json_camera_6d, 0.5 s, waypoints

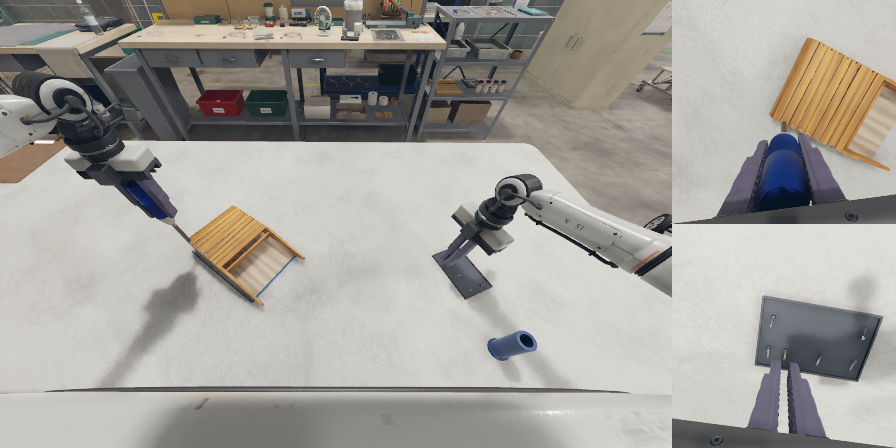R 325 101 646, -18 66 73, 39 73 -56, 9. L -421 -30 539, 0 61 79, 100 0 0, 37. Base. Head 0 52. Camera 609, 0 -62 -79
{"right": {"position": [0.325, 0.101, 0.646], "rotation": [0.903, -0.186, 0.389, 0.392, 0.727, -0.563], "gripper": 0.009}, "left": {"position": [-0.421, -0.030, 0.539], "rotation": [0.007, -0.789, 0.614, 1.000, 0.005, -0.004], "gripper": 0.037}, "base": [0.000, 0.000, 0.000], "head": [0.001, 0.907]}

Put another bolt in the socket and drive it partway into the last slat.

{"right": {"position": [0.326, 0.102, 0.646], "rotation": [0.902, -0.186, 0.389, 0.392, 0.727, -0.563], "gripper": 0.010}, "left": {"position": [-0.421, -0.029, 0.541], "rotation": [0.009, -0.789, 0.615, 1.000, 0.008, -0.004], "gripper": 0.000}, "base": [0.000, 0.000, 0.000], "head": [0.003, 0.909]}
